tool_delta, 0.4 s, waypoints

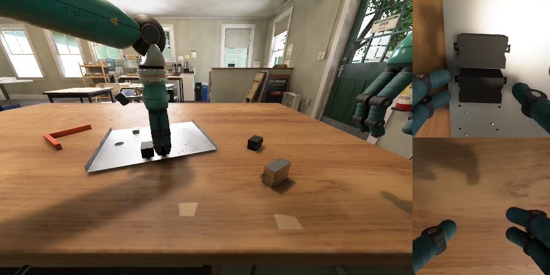R 323 86 242, 0 100 0, -100 0 1, 51, tips 0 -34 145, 12 33 147, -12 33 147. L -120 171 359, 0 100 0, -33 0 95, 63, tips 0 41 145, 12 -39 146, -12 -39 146. Base. Head 0 24. Camera 209, 0 41 91, 100 0 0

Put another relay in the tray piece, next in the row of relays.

R500500500500500500501t500501500i500500500m500500500 L499498464500500500517t500508500i500492500m500492500 B500500500 E500500
